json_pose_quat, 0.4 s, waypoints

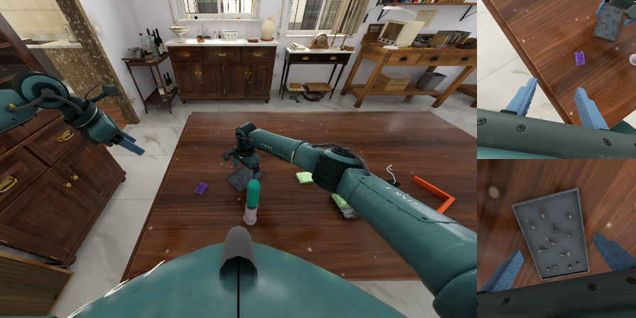R 564 -29 34, -1 0 -100, 75 66 -1, 110. L 480 315 258, 29 -29 -91, -71 -70 0, 60. Base. Head 0 45. Camera 111 0 570, 71 0 -71, 0 -100 0
{"right": {"position": [0.564, -0.029, 0.034], "rotation": [0.002, -0.415, -0.910, 0.003], "gripper": 0.110}, "left": {"position": [0.480, 0.315, 0.258], "rotation": [0.080, 0.901, -0.377, 0.197], "gripper": 0.060}, "base": [0.000, 0.000, 0.000], "head": [-0.001, 0.787]}

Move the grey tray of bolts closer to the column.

{"right": {"position": [0.565, -0.030, 0.013], "rotation": [-0.002, -0.416, -0.909, 0.000]}, "left": {"position": [0.480, 0.314, 0.258]}}
